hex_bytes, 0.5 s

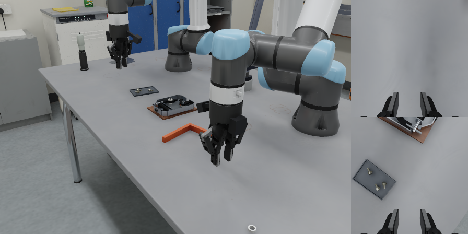R -217 336 1203, 0 100 0, -46 0 -89, 32. L 113 415 645, 0 100 1, 84 -1 55, 33. Camera 498, 0 44 90, 100 1 0

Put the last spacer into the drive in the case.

800800800800800800A122D0645802809803803975
